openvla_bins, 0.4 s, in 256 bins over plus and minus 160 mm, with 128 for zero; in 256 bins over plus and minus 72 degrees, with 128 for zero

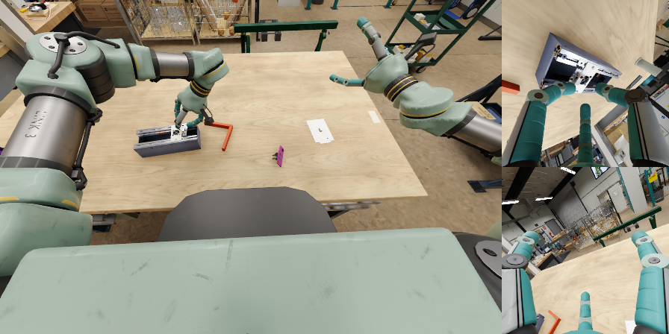R 305 -328 478, -35 -83 43, 42 26 87, 142, tips 0 -82 146, 71 41 146, -71 41 147. L -251 -166 611, -61 47 64, -21 68 -70, 35, tips 0 26 147, 22 -13 147, -22 -13 147. Base. Camera 572, 0 -49 -87

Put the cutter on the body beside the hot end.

128 128 128 128 128 128 255 128 128 128 128 128 128 128 128 128 128 127 126 128 128 128 63 128 128 128 129 128 128 128 128 128 128 128 128
